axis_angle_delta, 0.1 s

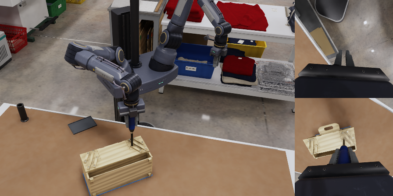R 514 -339 301, -1 0 -100, 28 96 0, 30. L 345 330 313, 0 -1 -100, -26 97 -1, 11. Base. Camera 1339 -799 1186, -66 43 -62, 54 84 2

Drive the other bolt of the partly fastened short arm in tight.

right position: -0.1 0.0 0.1; rotation: -0.01 -0.02 -1.00 26.5; gripper: 0.0
left position: 0.0 0.0 0.0
